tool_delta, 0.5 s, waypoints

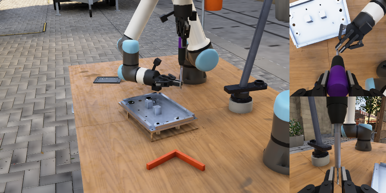R 122 520 1420, 85 3 -52, -52 0 -86, 12. L 147 331 1409, 0 100 0, -18 0 98, 31. Camera 1393, -1 38 93, 100 4 0

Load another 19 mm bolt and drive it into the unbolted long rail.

R499498477500498497500 L500500495500500500469
